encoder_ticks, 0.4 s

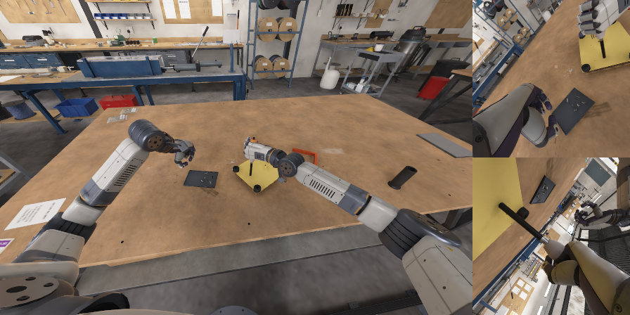R joints 61 24 -74 83 74 -6 -103, 692 74 171, 94 34 -5, -34 93 -11, 0, tips 35 64 103, 20 38 68, 5 37 67, -9 33 64, -22 31 61. L joints 30 47 -15 116 48 -88 20, 539 300 143, 0 0 -100, -98 17 0, 3, tips 17 -33 106, 18 -60 108, 6 -43 74, -10 -41 66, -21 -39 60. Torso joints 626. Base. Head 12 42. Camera 131 17 584, 73 15 -67, 20 -98 0
2746,2317,1201,2993,2889,1976,880,0,35,64,103,20,38,68,5,37,67,-9,33,64,-22,31,61,2384,2588,1882,3365,2590,1045,2278,3,17,-33,106,18,-60,108,6,-43,74,-10,-41,66,-21,-39,60,626,0,0,2048,2182,2525

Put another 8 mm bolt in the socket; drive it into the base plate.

2750,2316,1181,2986,2900,2000,867,0,35,66,102,21,47,58,5,46,58,-10,43,52,-22,40,46,2385,2587,1881,3362,2589,1045,2277,3,17,-33,106,18,-60,108,6,-43,74,-10,-41,66,-21,-39,59,625,0,0,2048,2182,2525
